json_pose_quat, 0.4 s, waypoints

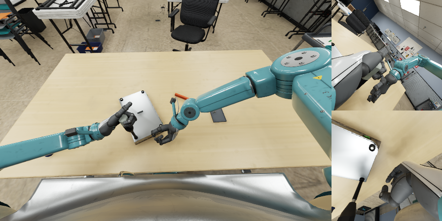R 301 54 864, -21 94 -28, -26 -33 -91, 4, tips 18 33 106, 18 60 108, 7 44 74. L 311 96 987, -34 -94 6, -94 34 1, 0, tips 67 -94 80, 22 -39 75, 5 -36 73. Base. Head -1 58. Camera 130 -2 1367, 53 -1 -84, -2 -100 0
{"right": {"position": [0.301, 0.054, 0.864], "rotation": [0.578, -0.797, 0.044, 0.166], "gripper": 0.004, "thumb": [0.018, 0.033, 0.106], "index": [0.018, 0.060, 0.108], "middle": [0.007, 0.044, 0.074]}, "left": {"position": [0.311, 0.096, 0.987], "rotation": [0.597, 0.399, -0.558, 0.415], "gripper": 0.000, "thumb": [0.067, -0.094, 0.080], "index": [0.022, -0.039, 0.075], "middle": [0.005, -0.036, 0.073]}, "base": [0.000, 0.000, 0.000], "head": [-0.022, 1.007]}

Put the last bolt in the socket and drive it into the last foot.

{"right": {"position": [0.302, 0.054, 0.864], "thumb": [0.018, 0.032, 0.106], "index": [0.018, 0.061, 0.108]}, "left": {"position": [0.312, 0.097, 0.983], "rotation": [0.602, 0.399, -0.553, 0.416], "thumb": [0.065, -0.095, 0.080], "index": [0.022, -0.040, 0.068], "middle": [0.005, -0.039, 0.066]}}
